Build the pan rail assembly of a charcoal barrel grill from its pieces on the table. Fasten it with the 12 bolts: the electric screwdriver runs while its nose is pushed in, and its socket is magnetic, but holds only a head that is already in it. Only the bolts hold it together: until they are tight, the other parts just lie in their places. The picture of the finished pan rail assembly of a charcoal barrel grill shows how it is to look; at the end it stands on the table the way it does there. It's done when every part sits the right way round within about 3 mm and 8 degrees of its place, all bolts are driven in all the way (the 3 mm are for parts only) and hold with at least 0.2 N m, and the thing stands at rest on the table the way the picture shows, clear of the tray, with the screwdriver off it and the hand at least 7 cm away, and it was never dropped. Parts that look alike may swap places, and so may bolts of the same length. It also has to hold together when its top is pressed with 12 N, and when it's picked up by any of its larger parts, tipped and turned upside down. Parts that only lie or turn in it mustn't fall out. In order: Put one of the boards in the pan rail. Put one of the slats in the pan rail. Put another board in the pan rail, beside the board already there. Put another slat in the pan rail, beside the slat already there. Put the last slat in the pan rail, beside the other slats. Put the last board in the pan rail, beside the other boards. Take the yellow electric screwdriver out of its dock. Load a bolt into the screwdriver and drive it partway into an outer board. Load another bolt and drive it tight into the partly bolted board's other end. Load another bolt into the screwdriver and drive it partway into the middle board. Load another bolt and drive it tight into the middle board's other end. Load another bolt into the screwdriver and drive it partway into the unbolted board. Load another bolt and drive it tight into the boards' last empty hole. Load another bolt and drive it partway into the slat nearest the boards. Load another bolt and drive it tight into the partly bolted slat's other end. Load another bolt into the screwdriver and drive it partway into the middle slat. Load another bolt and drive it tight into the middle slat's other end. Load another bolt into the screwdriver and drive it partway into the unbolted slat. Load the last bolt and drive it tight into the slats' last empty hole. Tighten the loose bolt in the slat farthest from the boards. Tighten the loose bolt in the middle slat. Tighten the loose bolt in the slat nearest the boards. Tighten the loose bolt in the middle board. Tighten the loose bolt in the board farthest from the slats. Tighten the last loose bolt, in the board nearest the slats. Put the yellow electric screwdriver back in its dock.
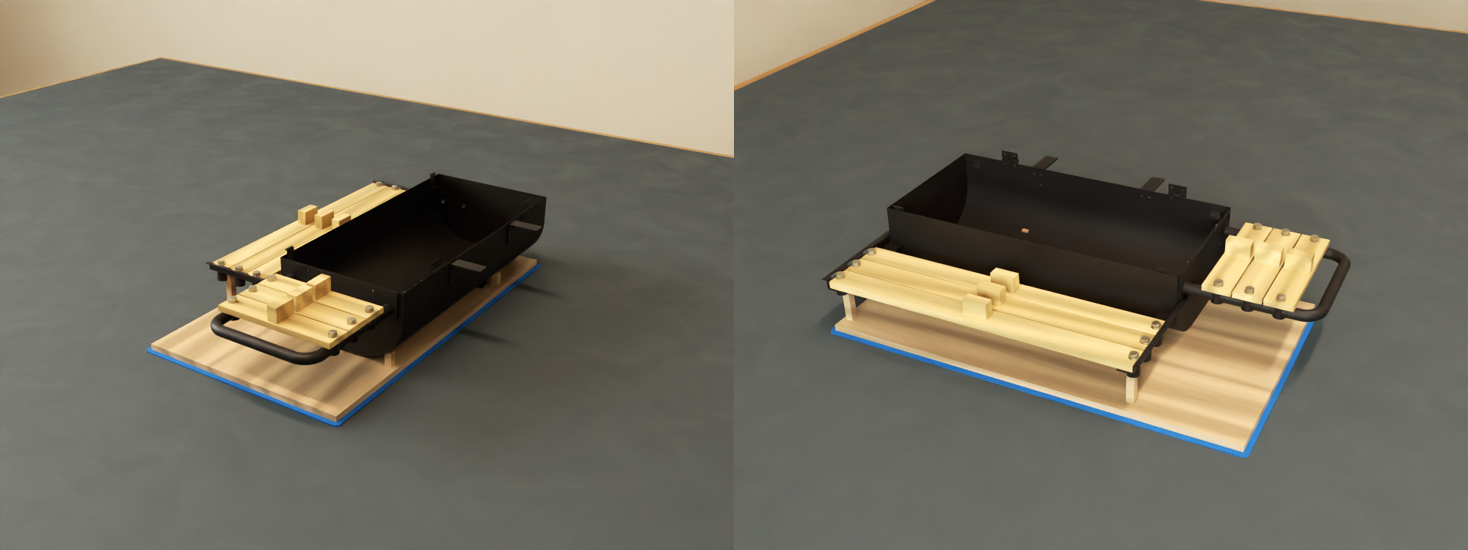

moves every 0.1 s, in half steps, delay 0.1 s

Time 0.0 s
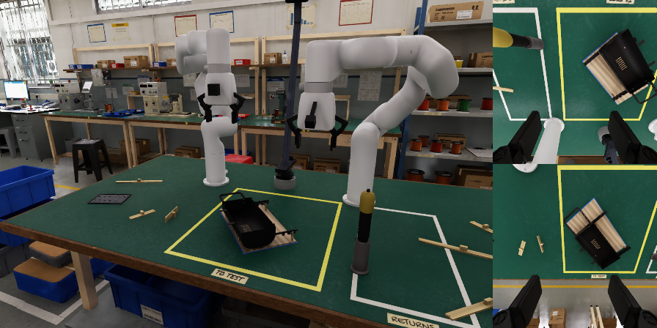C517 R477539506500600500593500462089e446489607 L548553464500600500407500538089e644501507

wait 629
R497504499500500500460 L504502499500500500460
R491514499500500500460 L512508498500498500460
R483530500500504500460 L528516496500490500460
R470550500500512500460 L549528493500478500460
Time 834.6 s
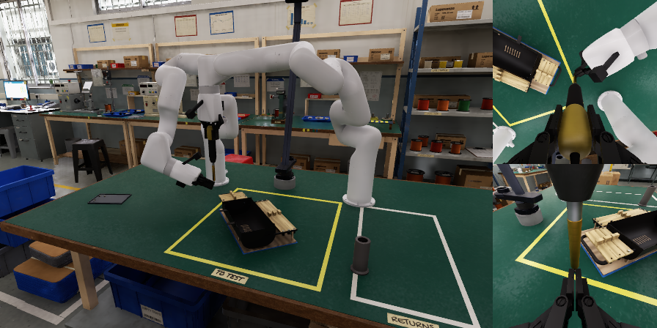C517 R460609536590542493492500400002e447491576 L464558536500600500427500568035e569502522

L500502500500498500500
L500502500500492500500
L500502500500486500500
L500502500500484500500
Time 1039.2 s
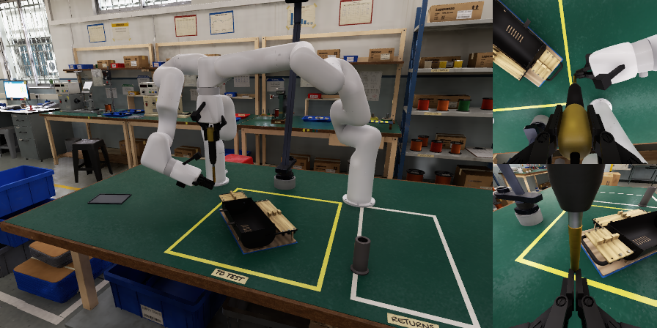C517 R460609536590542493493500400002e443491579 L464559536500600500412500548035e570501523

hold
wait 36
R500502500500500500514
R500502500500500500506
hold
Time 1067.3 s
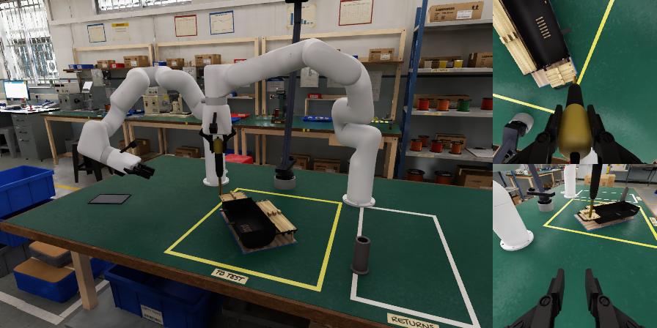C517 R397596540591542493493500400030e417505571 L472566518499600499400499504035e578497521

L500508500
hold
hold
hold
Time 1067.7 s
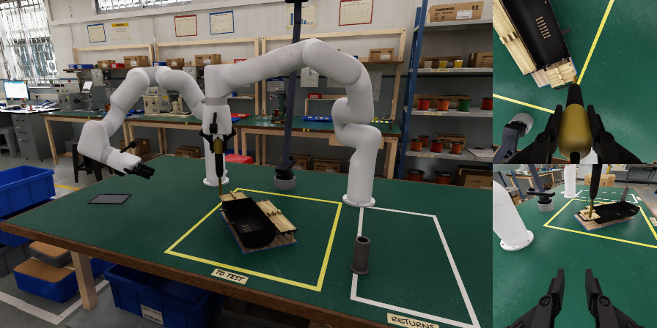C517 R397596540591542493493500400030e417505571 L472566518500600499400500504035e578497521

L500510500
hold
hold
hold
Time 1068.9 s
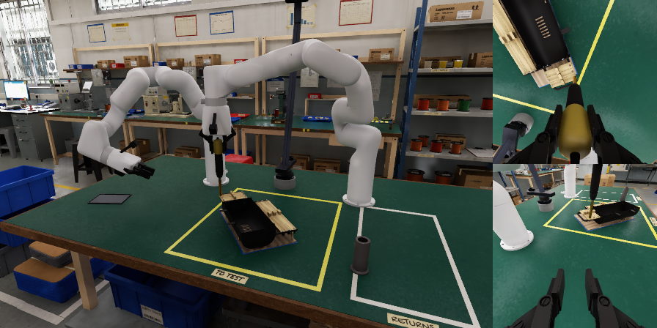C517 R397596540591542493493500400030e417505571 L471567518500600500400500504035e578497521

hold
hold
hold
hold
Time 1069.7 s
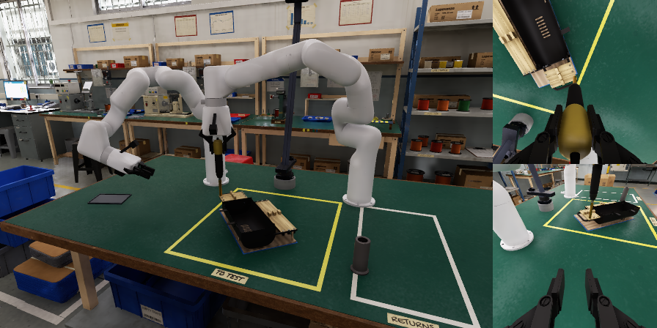C517 R397596540591542493493500400030e417505571 L471567518500600500400500504035e578497521

hold
hold
L502510499
hold
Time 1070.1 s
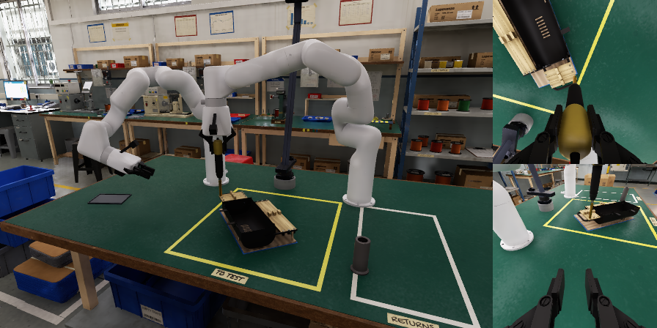C517 R397596540591542493493500400030e417505571 L471567518500600500400500504035e578497521

hold
L500508500
hold
hold
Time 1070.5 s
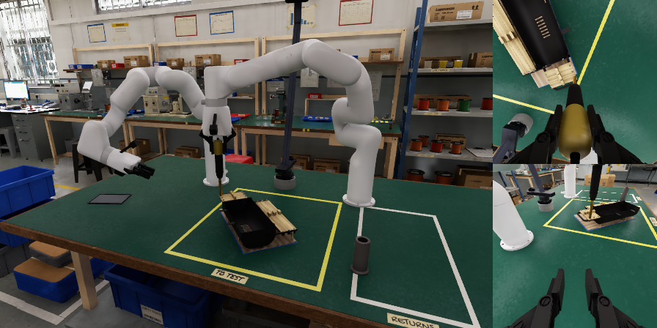C517 R397596540591542493493500400030e417505571 L471567518500600500400500504035e578497521

hold
hold
hold
hold
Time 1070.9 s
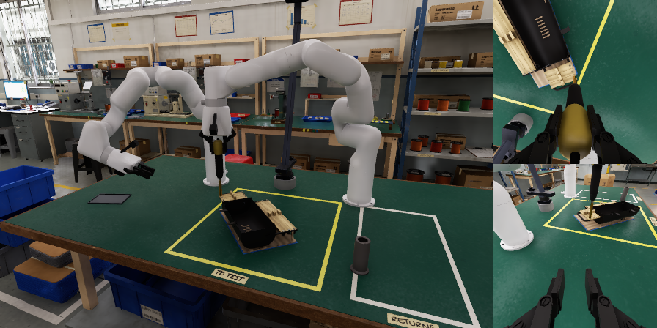C517 R397596540591542493493500400030e417505571 L471567518500600500400500504035e578497521

L500504500
L502496499
L507480502
L514464503
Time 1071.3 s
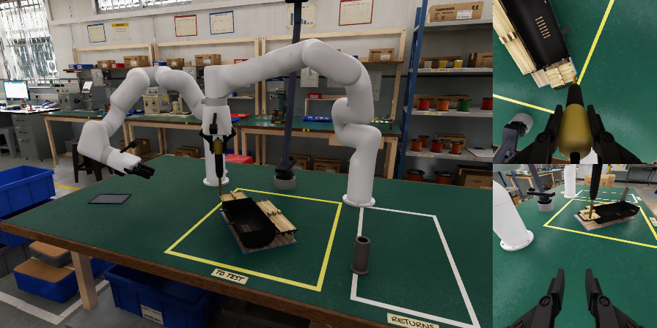C517 R397596540591542493493500400030e417505571 L472566518499600500400499504035e579496521

L532448512
L553446524
L567472527
L568496523
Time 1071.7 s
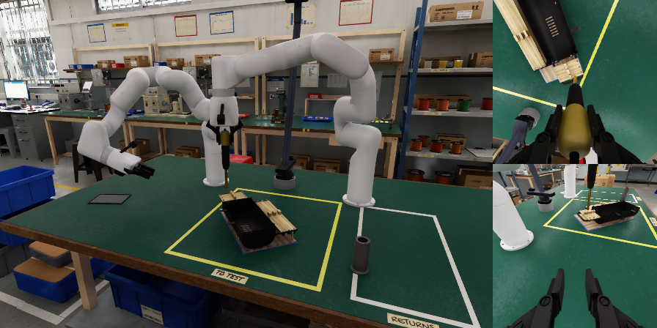C517 R397596540591542493493500400030e417505571 L481558522499600500400499504035e588491527

L557514516500498500500
L543522512
L529518511
L520510508
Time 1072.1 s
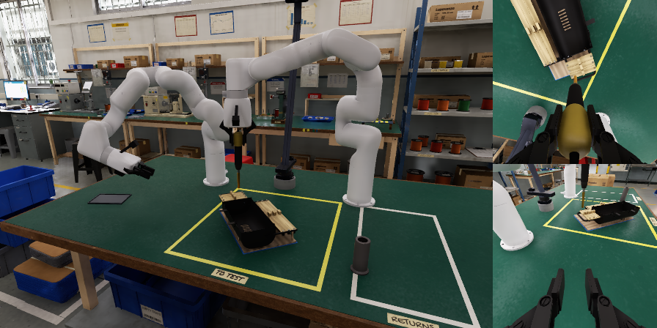C517 R397596540591542493493500400030e417505571 L491563525499600500400499503035e597489533

L510504503
hold
hold
hold
hold
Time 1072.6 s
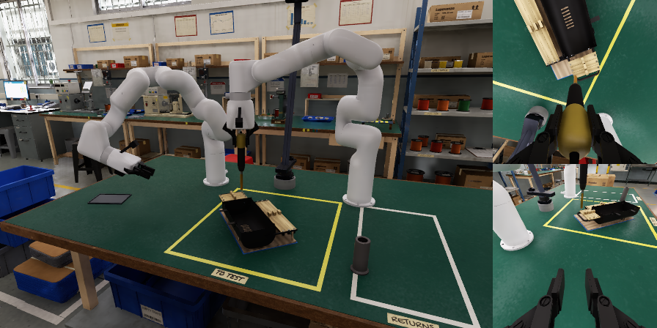C517 R397596540591542493493500400030e417505571 L492563525499600500400499503035e598489534

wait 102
L500500500
L502504499
L504508499
L504508499
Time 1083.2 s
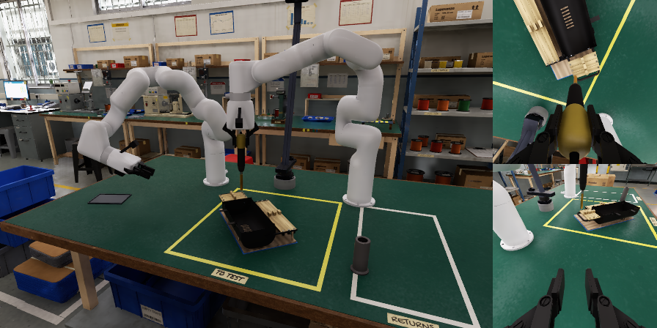C517 R397596540591542493493500400030e417505571 L492564525499600500400499503035e598488534

L502506499
hold
L500502500
hold
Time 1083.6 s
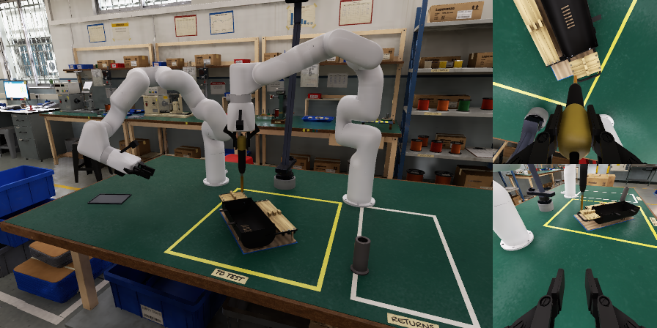C517 R397596540591542493493500400030e417505571 L493565525499600500400499503035e599488534

L500502500
L500502500
hold
hold
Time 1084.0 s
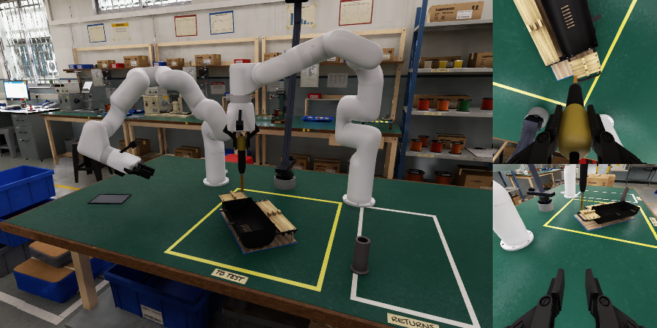C517 R397596540591542493493500400030e417505571 L493565525500600500400500503035e598488534

hold
hold
hold
hold
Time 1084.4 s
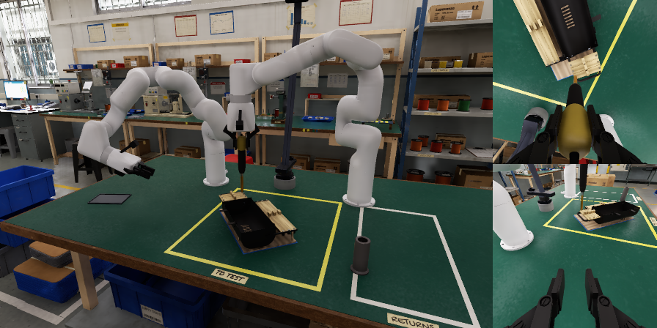C517 R397596540591542493493500400030e417505571 L493565525499600500400499503035e598488534

hold
hold
hold
hold
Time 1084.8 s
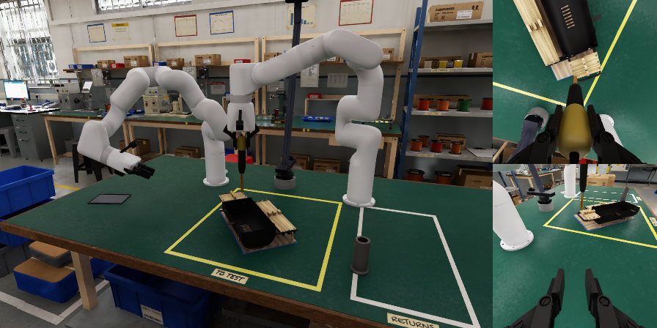C517 R397596540591542493493500400030e417505571 L493565525499600500400499503035e598488534

hold
hold
hold
hold
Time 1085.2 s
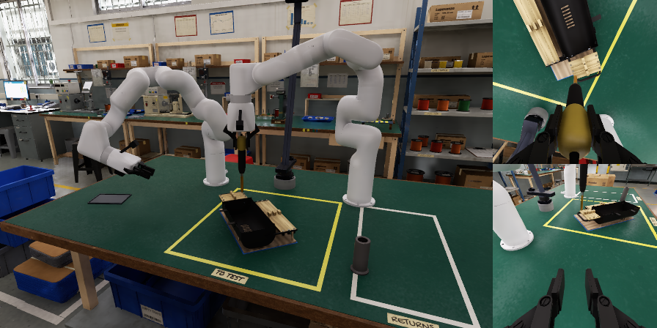C517 R397596540591542493493500400030e417505571 L493565525499600500400499503035e598488534

hold
hold
hold
hold
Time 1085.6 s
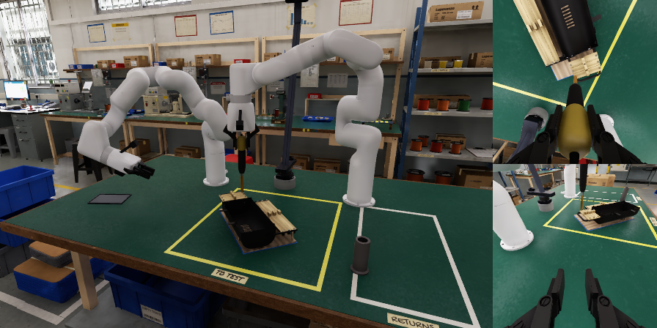C517 R397596540591542493493500400030e417505571 L493565525499600500400499503035e598488534

hold
hold
hold
hold
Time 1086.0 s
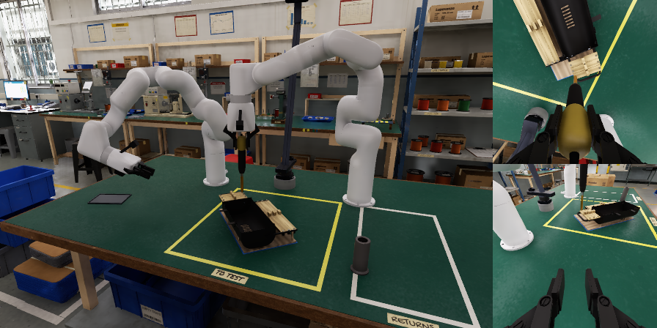C517 R397596540591542493493500400030e417505571 L493565525499600500400499503035e598488534

hold
hold
hold
hold
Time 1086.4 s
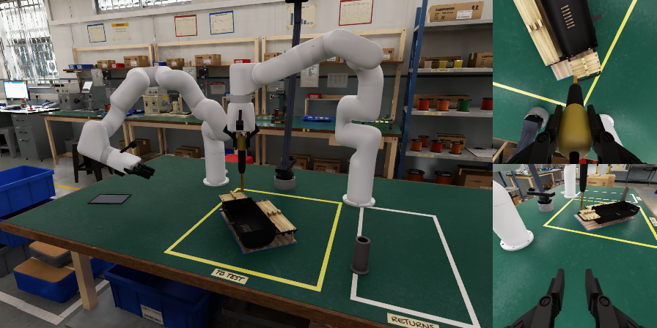C517 R397596540591542493493500400030e417505571 L493565525499600500400499503035e598488534

hold
hold
hold
L500504500
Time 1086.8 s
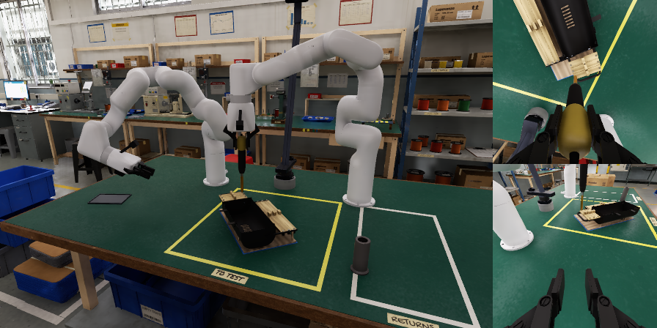C517 R397596540591542493493500400030e417505571 L493565525499600500400499503035e598488534

L501508502
L501510502
L501512502
hold
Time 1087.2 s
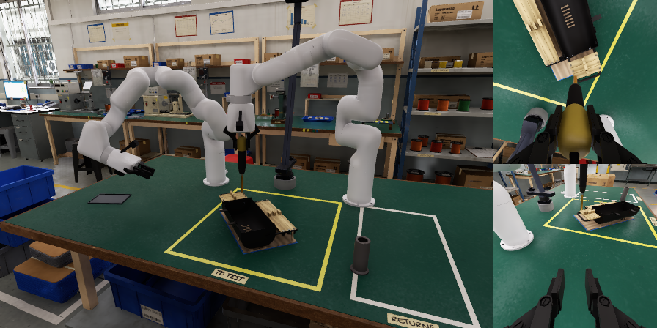C517 R397596540591542493493500400030e417505571 L493566525499600499400499503035e598488534

hold
hold
hold
hold
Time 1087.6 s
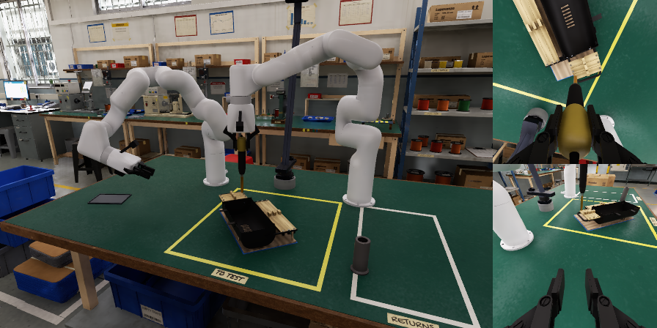C517 R397596540591542493493500400030e417505571 L493567525500600499400500503035e598489534

L500506500
L500508500
hold
hold
